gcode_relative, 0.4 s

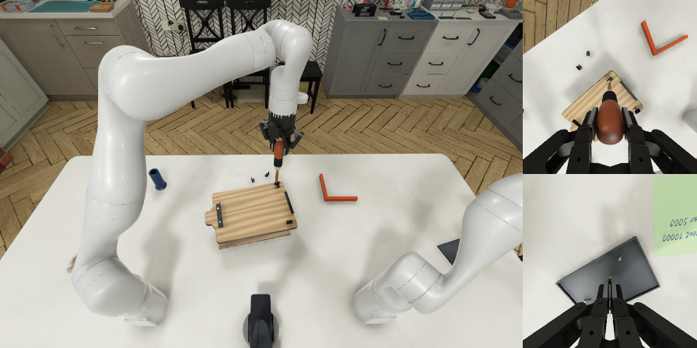R 229 -721 806, 0 0 -100, -25 -97 0, 2. L 451 -63 1062, 0 0 -100, -49 -87 0, 34. Camera -84 -1 1581, 63 -1 -77, -1 -100 0

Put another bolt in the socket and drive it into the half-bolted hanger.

T1 G91 G1 X0.0 Y0.5 Z3.5 A0.0 B0.0 C0.0 S0.0
T2 G91 G1 X-0.5 Y0.0 Z3.5 A0.0 B0.0 C0.0 S0.3
